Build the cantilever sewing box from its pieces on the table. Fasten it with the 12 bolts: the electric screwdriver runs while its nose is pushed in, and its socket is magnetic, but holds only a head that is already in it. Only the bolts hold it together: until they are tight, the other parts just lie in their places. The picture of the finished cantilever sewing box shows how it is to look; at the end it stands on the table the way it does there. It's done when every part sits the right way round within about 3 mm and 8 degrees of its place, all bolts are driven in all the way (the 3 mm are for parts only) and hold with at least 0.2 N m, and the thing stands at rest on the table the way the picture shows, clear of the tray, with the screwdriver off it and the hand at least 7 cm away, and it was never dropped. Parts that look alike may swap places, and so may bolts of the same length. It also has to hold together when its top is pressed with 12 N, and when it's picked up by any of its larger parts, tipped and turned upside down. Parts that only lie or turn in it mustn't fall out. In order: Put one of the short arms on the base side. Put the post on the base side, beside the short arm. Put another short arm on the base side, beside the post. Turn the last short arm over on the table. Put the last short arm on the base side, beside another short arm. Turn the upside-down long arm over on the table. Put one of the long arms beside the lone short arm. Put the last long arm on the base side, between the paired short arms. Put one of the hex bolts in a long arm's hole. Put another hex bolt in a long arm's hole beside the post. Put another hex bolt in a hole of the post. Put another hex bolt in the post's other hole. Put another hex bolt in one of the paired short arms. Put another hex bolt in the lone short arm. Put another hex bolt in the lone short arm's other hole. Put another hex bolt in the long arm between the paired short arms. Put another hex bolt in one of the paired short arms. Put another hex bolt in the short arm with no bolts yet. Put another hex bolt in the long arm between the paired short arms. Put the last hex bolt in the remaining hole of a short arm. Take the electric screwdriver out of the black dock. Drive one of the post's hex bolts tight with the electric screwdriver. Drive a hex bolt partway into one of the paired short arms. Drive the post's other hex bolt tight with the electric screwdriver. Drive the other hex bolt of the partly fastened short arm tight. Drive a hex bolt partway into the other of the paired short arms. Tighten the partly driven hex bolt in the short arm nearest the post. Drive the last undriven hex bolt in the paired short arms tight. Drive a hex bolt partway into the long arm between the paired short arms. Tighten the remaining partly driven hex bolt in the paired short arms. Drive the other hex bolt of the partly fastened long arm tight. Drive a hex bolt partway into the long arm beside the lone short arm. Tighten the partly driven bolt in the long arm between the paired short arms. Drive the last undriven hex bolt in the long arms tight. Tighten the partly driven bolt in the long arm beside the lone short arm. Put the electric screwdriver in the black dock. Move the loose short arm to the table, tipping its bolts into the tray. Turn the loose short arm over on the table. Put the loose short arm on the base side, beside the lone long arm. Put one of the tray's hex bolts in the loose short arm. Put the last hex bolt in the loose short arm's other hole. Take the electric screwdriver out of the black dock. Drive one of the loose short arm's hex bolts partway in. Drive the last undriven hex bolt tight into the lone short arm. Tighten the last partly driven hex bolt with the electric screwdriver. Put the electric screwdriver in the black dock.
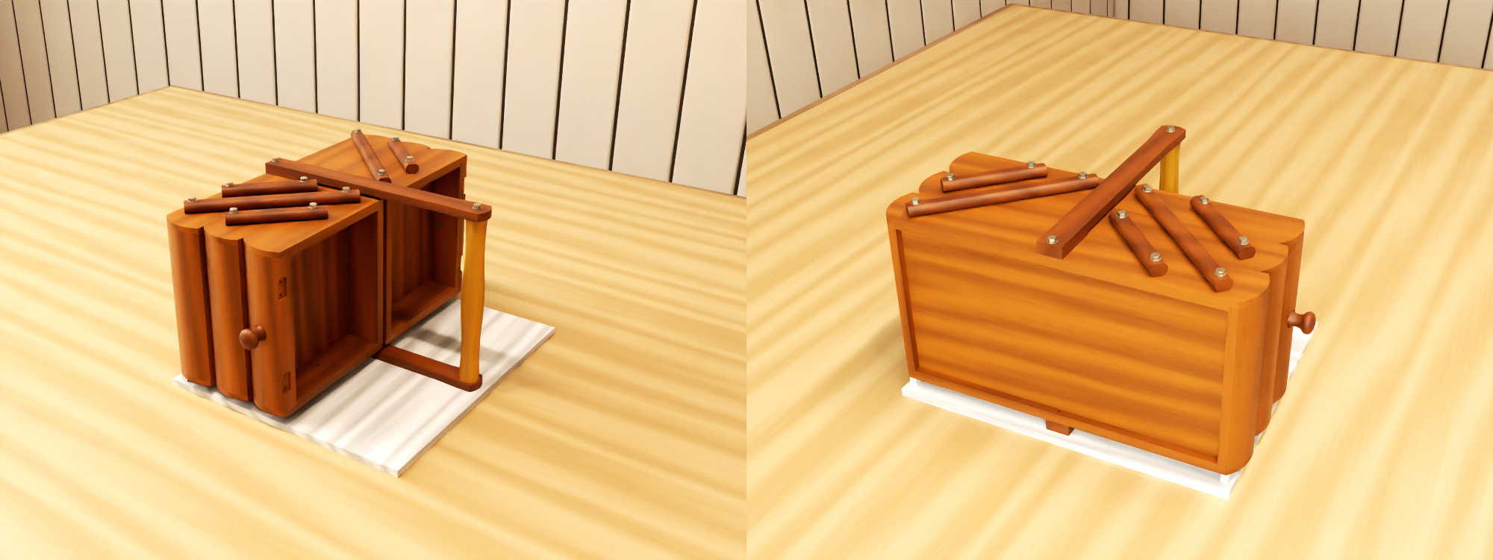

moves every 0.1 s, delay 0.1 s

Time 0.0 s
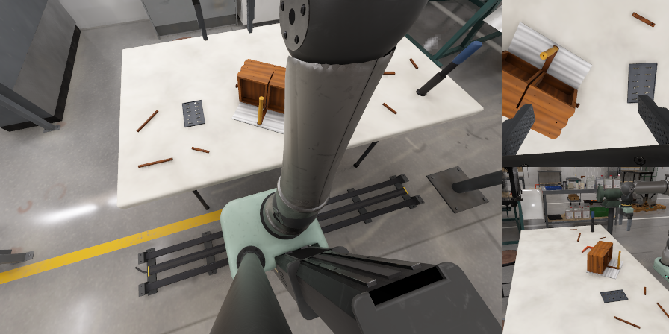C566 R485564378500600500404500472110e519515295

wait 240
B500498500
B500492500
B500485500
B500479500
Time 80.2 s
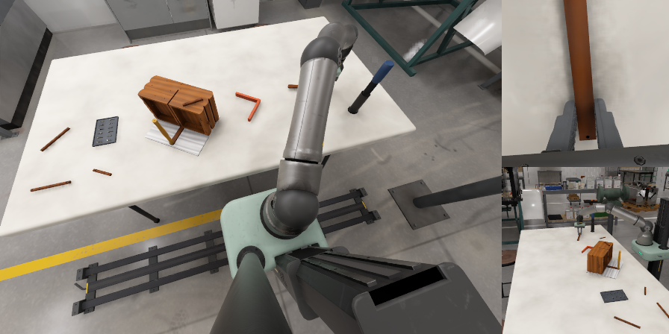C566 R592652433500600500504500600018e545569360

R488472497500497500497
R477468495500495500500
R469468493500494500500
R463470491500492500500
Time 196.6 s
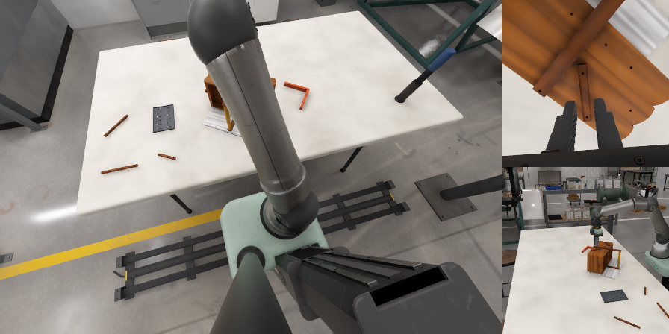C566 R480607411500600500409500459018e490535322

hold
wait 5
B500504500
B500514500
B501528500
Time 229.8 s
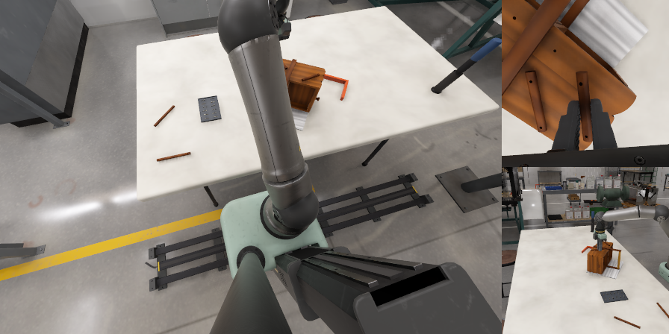C566 R519611419500600500409499459011e499539333

hold
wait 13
R500501500
R500503500
R500504500
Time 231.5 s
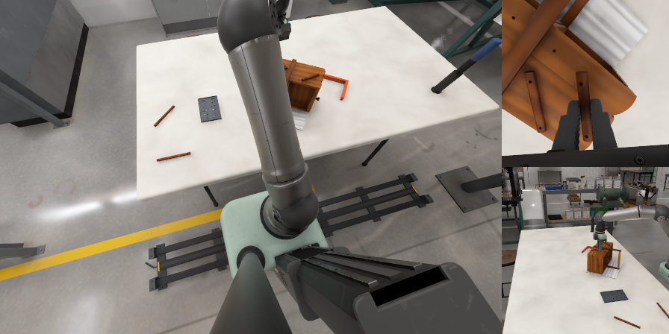C566 R519612419500600500409500458011e499539333

R500505500
R500505500
R500505500
R500504499
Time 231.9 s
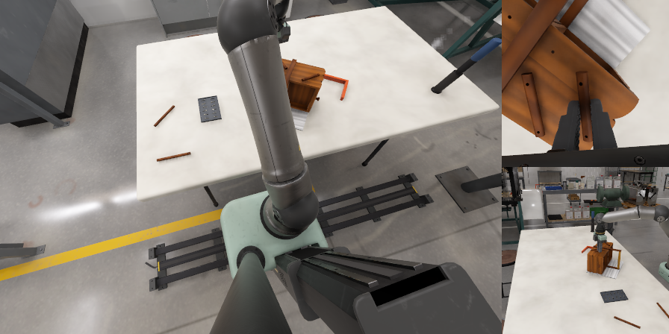C566 R519614419500600500409500458011e499539333

R500504499500500499500
R500503500
R501503500
R501503500
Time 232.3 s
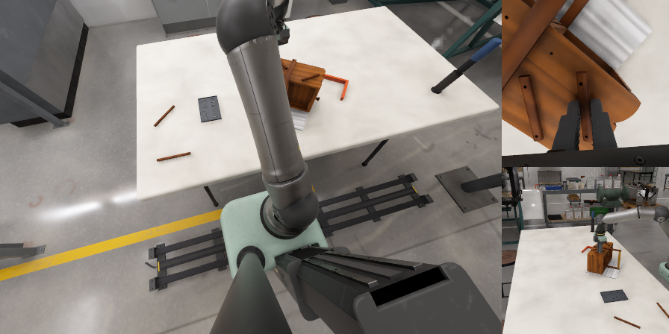C566 R519615419500600500409500458011e498540333

hold
R500502500
R500502500
hold
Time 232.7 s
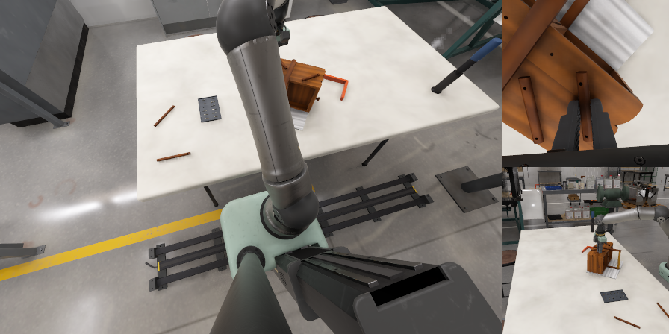C566 R520616419500600500409500458011e498540333

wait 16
R499501501
hold
hold
hold
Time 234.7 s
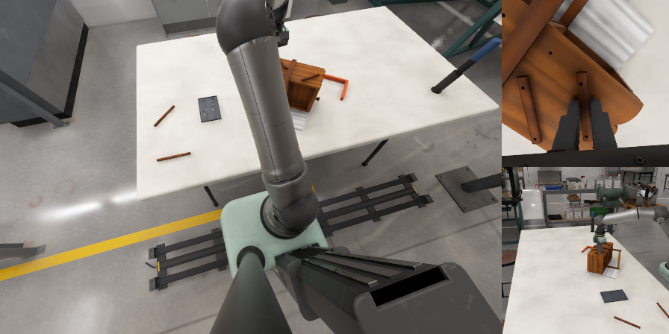C566 R519616419500600500409500458011e498540334

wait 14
R500501500
R500502500
hold
hold
